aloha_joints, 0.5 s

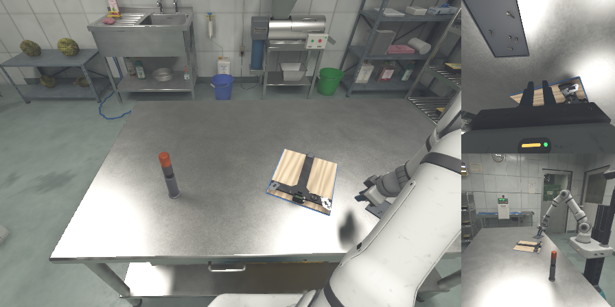R joints 45 33 116 50 26 50, 483 -312 76, 39 9 -91, -61 77 -18, 17. Torso joints 455. Base. Head 0 43. Camera 6 151 731, 73 1 -69, 1 -100 0
[0.782, 0.578, 2.028, 0.878, 0.458, 0.871, 0.16, 0.455, 0.000, 0.000, 0.000, 0.008, 0.756]

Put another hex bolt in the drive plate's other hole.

[0.981, 0.705, 1.952, 1.327, 0.698, 0.527, 0.16, 0.455, 0.000, 0.000, 0.000, 0.009, 0.756]
